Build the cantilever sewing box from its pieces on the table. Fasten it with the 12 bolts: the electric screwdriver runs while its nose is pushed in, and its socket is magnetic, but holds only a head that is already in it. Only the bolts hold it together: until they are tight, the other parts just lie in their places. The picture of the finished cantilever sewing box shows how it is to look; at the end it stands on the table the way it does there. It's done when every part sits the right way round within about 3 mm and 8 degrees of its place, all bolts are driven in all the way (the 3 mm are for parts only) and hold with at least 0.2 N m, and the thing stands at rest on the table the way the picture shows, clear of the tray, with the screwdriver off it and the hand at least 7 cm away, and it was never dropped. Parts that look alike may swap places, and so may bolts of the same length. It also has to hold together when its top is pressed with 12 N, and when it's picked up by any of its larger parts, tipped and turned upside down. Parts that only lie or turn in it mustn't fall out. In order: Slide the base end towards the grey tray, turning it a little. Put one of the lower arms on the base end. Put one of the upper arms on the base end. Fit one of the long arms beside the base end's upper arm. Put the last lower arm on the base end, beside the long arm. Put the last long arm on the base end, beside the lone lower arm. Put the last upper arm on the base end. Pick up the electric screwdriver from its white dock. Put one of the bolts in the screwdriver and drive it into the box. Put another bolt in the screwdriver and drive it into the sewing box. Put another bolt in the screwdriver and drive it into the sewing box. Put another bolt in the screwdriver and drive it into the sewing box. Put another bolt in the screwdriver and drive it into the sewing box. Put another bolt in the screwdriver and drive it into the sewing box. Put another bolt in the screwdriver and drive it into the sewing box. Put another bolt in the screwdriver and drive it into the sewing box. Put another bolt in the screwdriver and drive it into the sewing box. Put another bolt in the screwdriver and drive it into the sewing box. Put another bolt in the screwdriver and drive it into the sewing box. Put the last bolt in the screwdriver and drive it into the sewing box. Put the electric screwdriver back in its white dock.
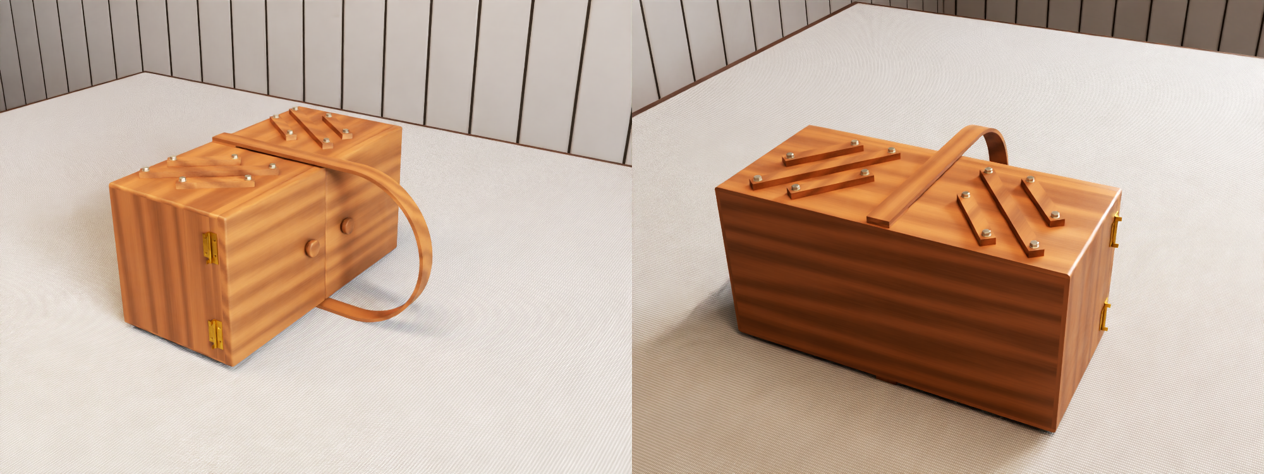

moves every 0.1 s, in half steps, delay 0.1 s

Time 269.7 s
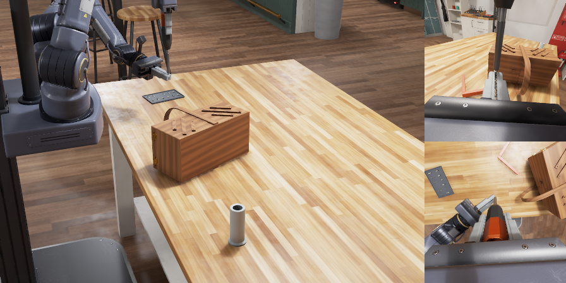C526 R463638747500600500535500406032e416561687 L463679747576518437436500423002e375619825

L498496496
L498496496
hold
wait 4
R498498496500494500500
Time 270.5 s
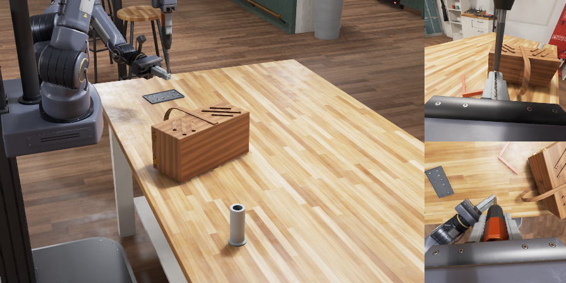C526 R463638748500600500535500406032e416561686 L463678747576518437436500423002e374619825

R497498495500480500500
R497500495500468500500
R498500496500466500500
R498498496500466500500
